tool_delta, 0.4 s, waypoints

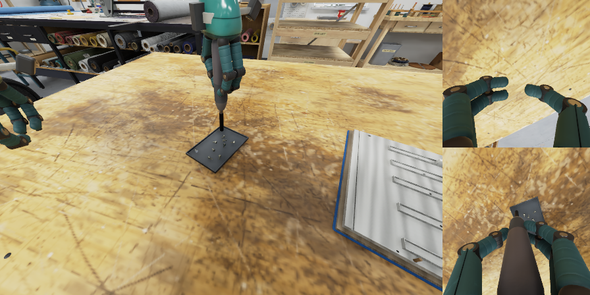R -3 132 327, 2 100 9, 56 6 -82, 21, tips 0 -19 143, 12 20 146, -12 19 146. L -371 188 217, -1 100 -2, 55 -1 -83, 23, tips 0 21 130, 12 -19 130, -12 -19 130. Base. Head 15 45. Camera 276, 0 71 71, 100 0 0

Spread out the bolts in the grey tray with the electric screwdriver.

R506512500500500466486t500522489i500479491m500482492 L500500500500500500499i500501499m500500500 B501499500 E499500
